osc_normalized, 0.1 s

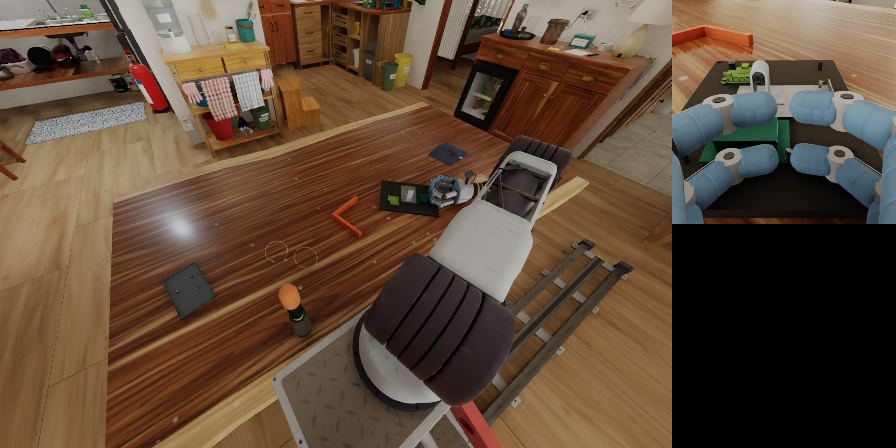R 616 -510 797, 69 71 -15, 72 -69 1, 6, tips 19 -11 130, 18 11 131, -18 11 131, -18 -12 130. Base. Head -34 50. Camera 277 147 1373, 53 -36 -77, -56 -83 0

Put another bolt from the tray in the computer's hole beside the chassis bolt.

[0.000, 0.001, 0.024, 0.000, 0.000, 0.000, 0.90, 0.000, 0.000, 0.000, 0.000, 0.000, 0.000, 0.000, 0.000, 0.000, 0.000, 0.000, 0.000, 0.000, 0.000, 0.000, 0.000, 0.000]
